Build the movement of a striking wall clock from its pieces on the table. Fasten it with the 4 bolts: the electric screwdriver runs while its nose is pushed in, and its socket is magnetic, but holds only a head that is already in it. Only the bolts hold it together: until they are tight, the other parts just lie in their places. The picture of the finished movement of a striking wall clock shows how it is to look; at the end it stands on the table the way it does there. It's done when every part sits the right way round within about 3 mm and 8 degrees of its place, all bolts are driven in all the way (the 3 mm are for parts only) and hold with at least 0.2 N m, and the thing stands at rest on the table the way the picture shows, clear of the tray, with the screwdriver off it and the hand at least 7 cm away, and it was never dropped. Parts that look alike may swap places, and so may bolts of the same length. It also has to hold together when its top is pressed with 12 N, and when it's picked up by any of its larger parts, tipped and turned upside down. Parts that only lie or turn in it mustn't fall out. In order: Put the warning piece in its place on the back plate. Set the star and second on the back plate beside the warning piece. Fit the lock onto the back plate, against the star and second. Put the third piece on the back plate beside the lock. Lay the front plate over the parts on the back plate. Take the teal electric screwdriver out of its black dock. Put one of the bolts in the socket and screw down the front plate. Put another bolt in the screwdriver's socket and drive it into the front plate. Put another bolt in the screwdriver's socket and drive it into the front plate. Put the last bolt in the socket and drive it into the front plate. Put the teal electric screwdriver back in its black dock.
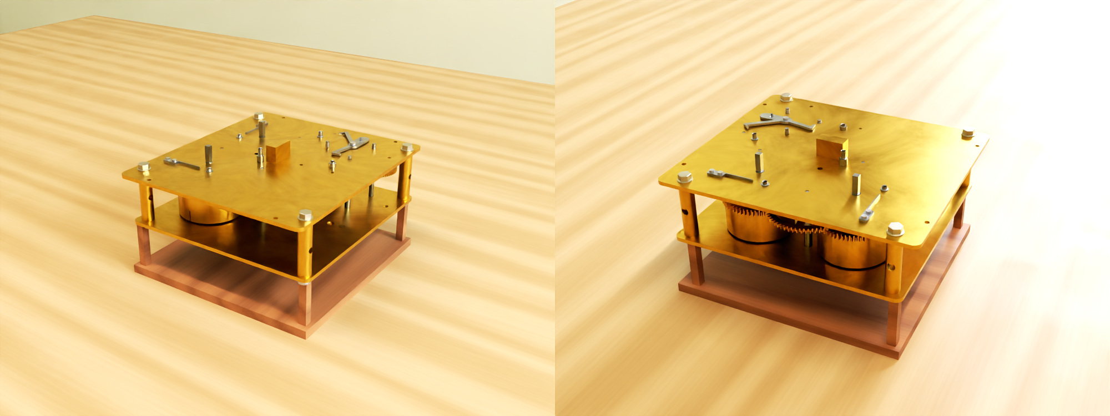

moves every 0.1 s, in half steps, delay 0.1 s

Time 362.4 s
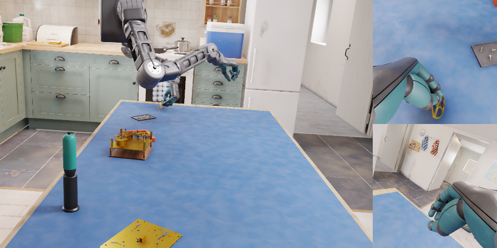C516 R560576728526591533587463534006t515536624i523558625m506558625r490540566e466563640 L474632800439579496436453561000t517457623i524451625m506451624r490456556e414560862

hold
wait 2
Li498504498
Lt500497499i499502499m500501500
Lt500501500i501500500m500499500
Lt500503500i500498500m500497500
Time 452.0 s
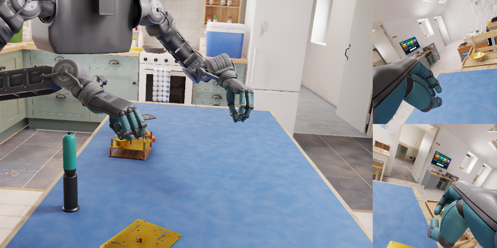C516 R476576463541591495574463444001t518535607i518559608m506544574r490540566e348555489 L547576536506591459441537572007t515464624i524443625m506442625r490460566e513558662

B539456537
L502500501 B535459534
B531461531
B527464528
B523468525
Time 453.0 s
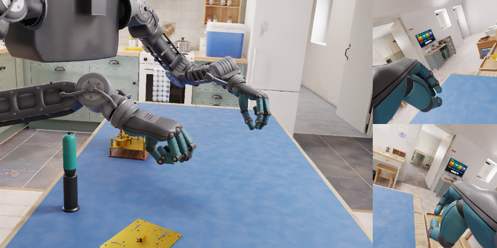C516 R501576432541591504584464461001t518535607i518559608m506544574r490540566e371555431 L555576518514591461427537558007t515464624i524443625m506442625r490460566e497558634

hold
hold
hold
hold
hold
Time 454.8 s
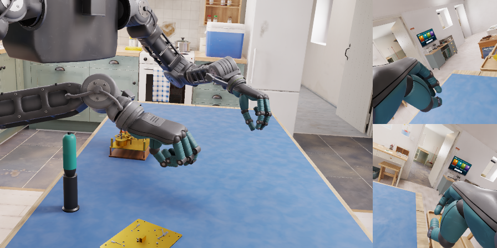C516 R503578433534594507588470464002t518534607i518560608m506544574r490540566e376555428 L556576517515591461427537557007t515464624i524443625m506442625r490460566e496558633

R505542552505492533500t500498500
R502550555504490535500i500501500
R498558556502492534500t500498500i500502500
R490568555499494531500
R480574553496498526500
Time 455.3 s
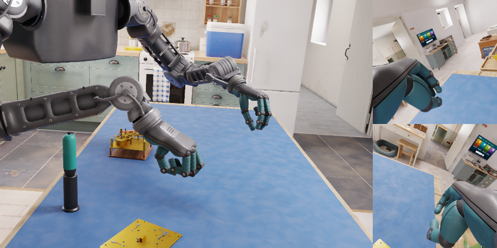C516 R502590446508599511595496469005t517532606i518561608m506544574r490540566e387558430 L556576517515591461427537557007t515464624i524443625m506442625r490460566e496558633

R470580545496504520500
R461584541495508511500
R452588534493512504500
R445588530490516497500
R448582522490518493500
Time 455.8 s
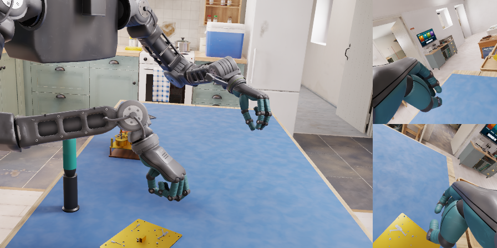C516 R493611457493600507593509465007t517531606i518563608m506544574r490540566e386565437 L556576517515591461427537557007t515464624i524443625m506442625r490460566e496558633

R451572517492516491500e450512527
R464554510493512494500
R474536505495508494500
R486518504
R494508500498502499500
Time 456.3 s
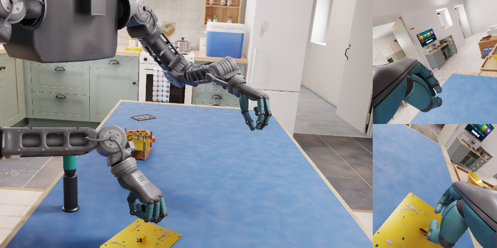C516 R482628461500600501589501453007t517531606i518563608m506544574r490540566e374568443 L556576517515591461427537557007t515464624i524443625m506442625r490460566e496558633

hold
hold
hold
hold
hold
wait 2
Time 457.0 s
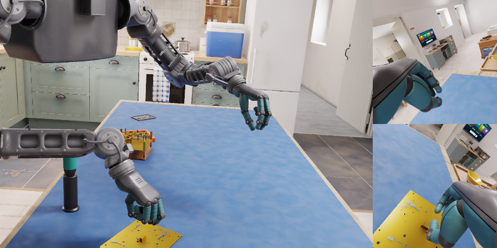C516 R482629461500600500588500453007t517531606i518563608m506544574r490540566e373569444 L556576517515591461427537557007t515464624i524443625m506442625r490460566e496558633

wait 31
R500502500
R500506500
R500514500
R500522500
R498528499
R498534499500502500500
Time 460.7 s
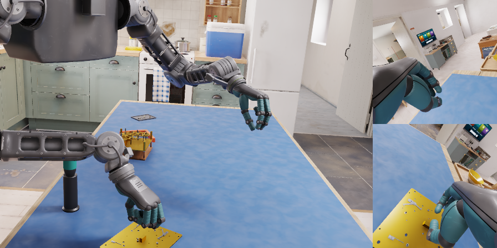C516 R482632461500600500588500453007t517531606i518563608m506544574r490540566e374569445 L556576517515591461427537557007t515464624i524443625m506442625r490460566e496558633

R498534501
R499532504
R499524502
R500520500
R500514500
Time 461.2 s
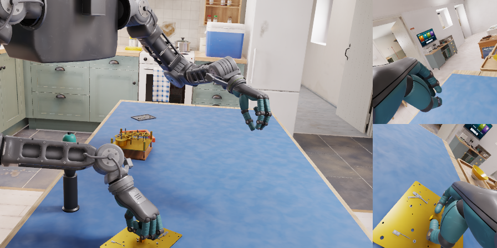C516 R481640461500600500588500452007t517531606i518563608m506544574r490540566e374571448 L556576517515591461427537557007t515464624i524443625m506442625r490460566e496558633

R502510501
R502506501
R500504500
hold
hold
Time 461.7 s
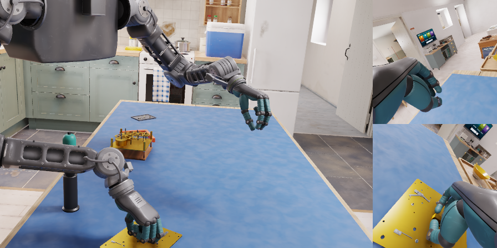C516 R481642461500600500588500452007t517531606i518563608m506544574r490540566e374571448 L556576517515591461427537557007t515464624i524443625m506442625r490460566e496558633

Ri499500500
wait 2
Rt500504500i500497500
Rt500505500i501495500
hold
Ri501495500
Ri500495500
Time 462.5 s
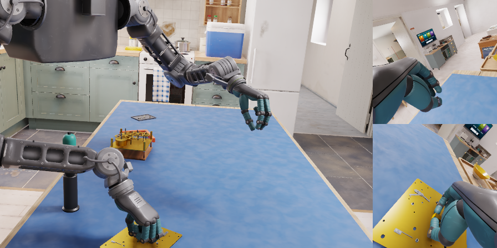C516 R481642461500600500588500452000t518536607i519558608m506544574r490540566e374571448 L556576517515591461427537557007t515464624i524443625m506442625r490460566e496558633

Rt500496500
Rt500498499i500500499
R500502500t500502498i500498498m500500498r500500499
Rt501504498i501497498m500500497r500500497
Rm500500497
R500498500t501504499i501496499m500500497r500500497
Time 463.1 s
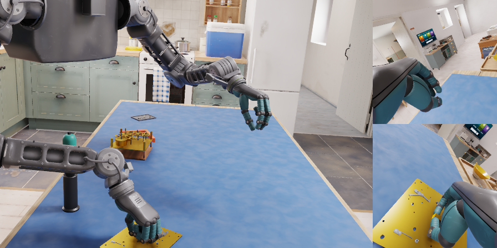C516 R482642461500600500588500452000t518535605i519555607m506544572r490540564e374571448 L556576517515591461427537557007t515464624i524443625m506442625r490460566e496558633

Rt500504499m500500497r500500497
R500502500i500496498m500500497
Rt500504498i500495498m500500497r500500497
R498504499m500500497r500500497
R498504499m500500497
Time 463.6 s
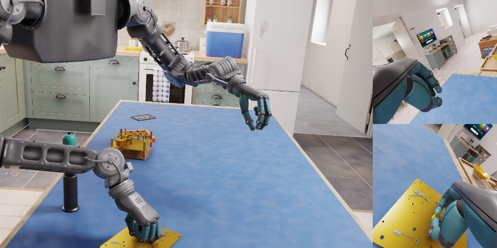C516 R482642461500600500588500452000t518536606i519555607m506544567r490540559e374571448 L556576517515591461427537557007t515464624i524443625m506442625r490460566e496558633

Rm500500497r500501498
Rm500500497
Rm500501498
Rr499501499
Rt501508496i501493496m500501500r499502500
Rt502515492i503487492m500500502r500501500
Rt503521486i504481486m500500501
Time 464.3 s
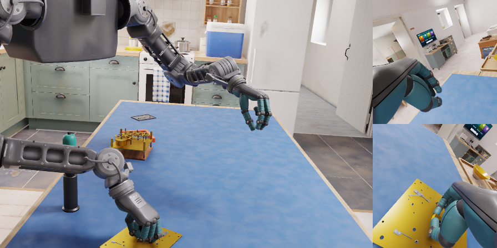C516 R482642461500600500588500452000t518536606i519555607m506545564r490543557e374571448 L556576517515591461427537557007t515464624i524443625m506442625r490460566e496558633

hold
Rt503521486m500500499r500500499
Ri504481486
Rr500501499
hold
Rm500501499
R499492502
R500476500
R500454500i504481485e499490481
R503438497
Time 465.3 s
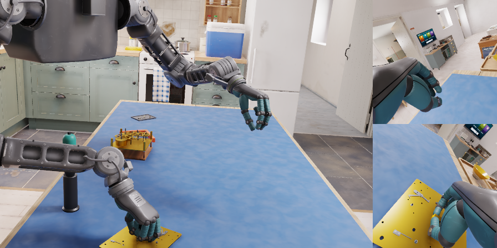C516 R481641461500600500588500452000t518537606i519554608m506545563r490543556e374571448 L556576518515591461427536557007t515464624i524443625m506442625r490460566e496558633

R502452499
R502478501
hold
hold
hold
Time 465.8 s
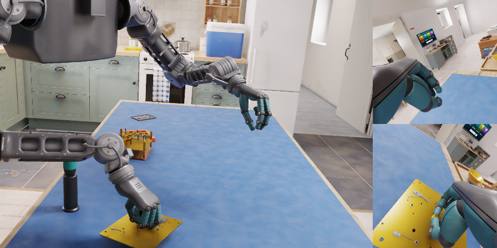C516 R481632461500600500588500452000t518537606i519554608m506545562r490543556e374569445 L556576518515591461427537557007t515464624i524443625m506442625r490460566e496558633

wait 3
R500494500
R500486500
R500476500
R501460498
R501446496
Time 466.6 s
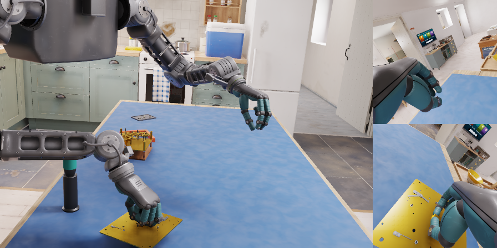C516 R481630461500600500588500452000t518537606i519554608m506545562r490543556e373569444 L556576518515591461427537557007t515464624i524443625m506442625r490460566e496558633

R501432496
R501422498
R498418499e505484476
R498422499
R500430500
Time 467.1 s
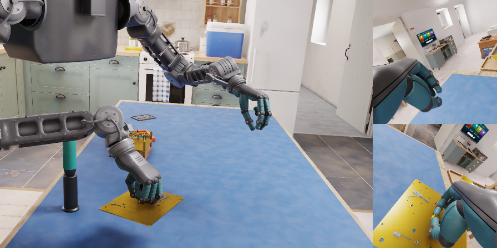C516 R481613461500600500588500452000t518537606i519554608m506545562r490543556e373566440 L556576518515591461427537557007t515464624i524443625m506442625r490460566e496558633

R502442499
R502458499
R502472501
R502484501
hold
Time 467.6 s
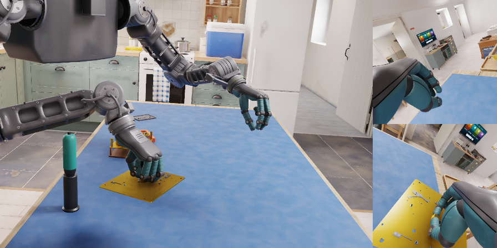C516 R481600461500600500588500452000t518537606i519554608m506545562r490543556e376565438 L556576517515591461427537557007t515464624i524443625m506442625r490460566e496558633

hold
R500498500
hold
B499501500
B498504498
B495510495
B490516491
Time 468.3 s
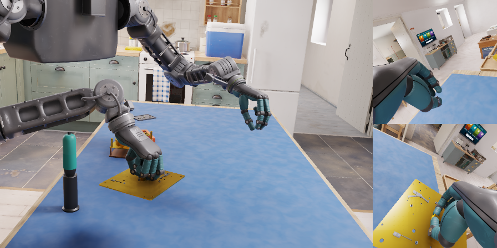C516 R481600462500600500588500452000t518537606i519554608m506545562r490543556e376565438 L556576518515591461427537557007t515464624i524443625m506442625r490460566e496558634

B486521488
B484527485
B481532482
B476537479
B472541477
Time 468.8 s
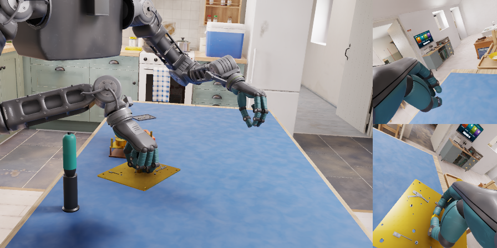C516 R477599474500600500585500447000t518537606i519554608m506545562r490543556e371565454 L554576526513591460430537561007t515464624i524443625m506442625r490460566e500558643

B469545475
B466548473
B462551471
B459553469
B456555468
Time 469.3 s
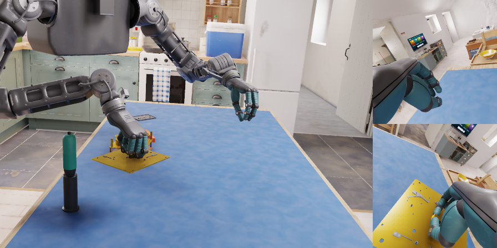C516 R468599499500600500579500439000t518537606i519554608m506545562r490543556e361565488 L550576543509591459436536568007t515464624i524443625m506442625r490460566e508558664

B454555467
B451555466
B449554466
B447553466
B447552466
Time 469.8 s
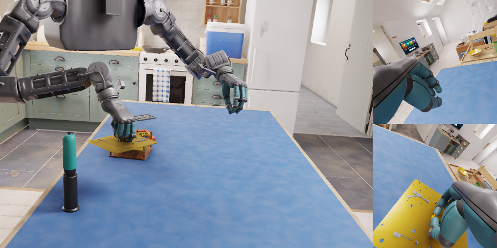C516 R456600531500600500571500430000t518537606i519554608m506545562r490543556e350565533 L543576565504591459445536575007t515464624i524443625m506442625r490460566e516558690

B447550467
B447547468
B447543469
B449540470
B452537472
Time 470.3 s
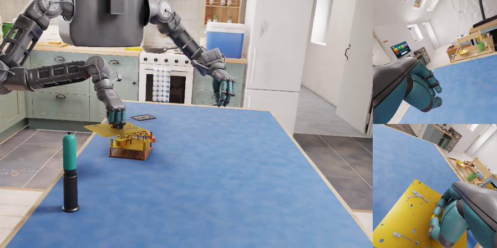C516 R443600567500600500561500421000t518537606i519554608m506545562r490543556e337565588 L534576590498591458455536582007t515464624i524443625m506442625r490460566e525558719

B455533474
B458529477
B462525479
Ri504481484 B467521481
B472518484
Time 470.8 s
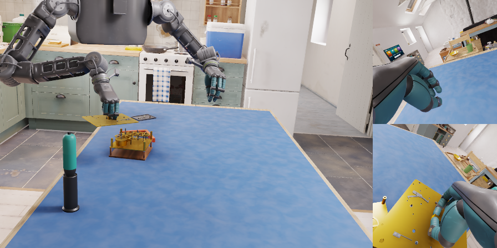C516 R435600589500600500555500417000t518537606i519554608m506545562r490543556e332565615 L527576605495591459462536585007t515464624i524443625m506442625r490460566e528558733

B477514488
B482510491
B488507494
B494504497
hold
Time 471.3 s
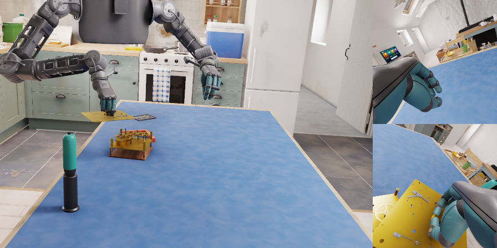C516 R431600600500600500552500415000t518537606i519554608m506545562r490543556e329565632 L524576612493591459465537586007t515464624i524443625m506442625r490460566e530558742

hold
hold
hold
hold
hold
Rt503520486
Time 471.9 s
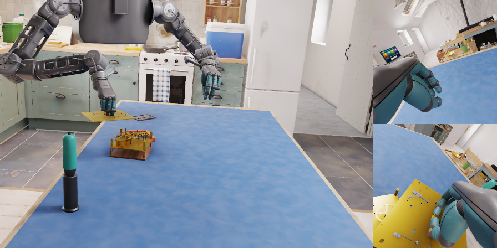C516 R431600600500600500552500415000t518537606i519554608m506545562r490543556e328565633 L524576612493591459465537586007t515464624i524443625m506442625r490460566e530558742

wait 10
R502498501500498500500 L501506502501500504500
R504498501500496500500 L504514507503500509500
R506500502500492500500 L504524514508498515500
R507502504501490498500 L504534520513498520500
R507502504501488498500 L503544526515498527500
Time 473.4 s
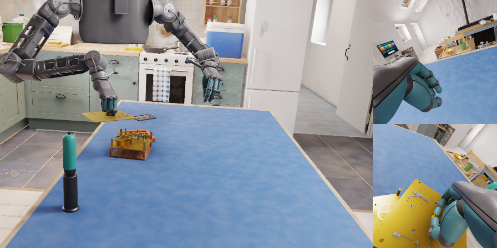C516 R432600601500600500556500417000t518537606i519554608m506545562r490543556e328564632 L524580614486592462462530587007t515464624i524443625m506442625r490460566e530557743

R508502507502484501500 L504550528518498532500
R513502506502484501500 L502550530519498535500
R513502506501484498500 L501548532519498533500
R513502506501484498500 L500548534520496531500
R510504507500484500500 L499548533522496532500
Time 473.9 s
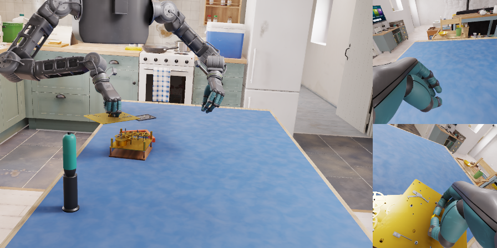C516 R435602602501600501566500425000t518537606i519554608m506545562r490543556e328563631 L524593623461589477455503589007t515464624i524443625m506442625r490460566e532554747

R513504506500484500500 L494544534522498532500
R512504508500484500500 L490542535522498532500
R512502510502484501500 L486540533522496530500
R512502508502484501500 L482538532524496530500
R512502508500484500500 L480536532524496530500
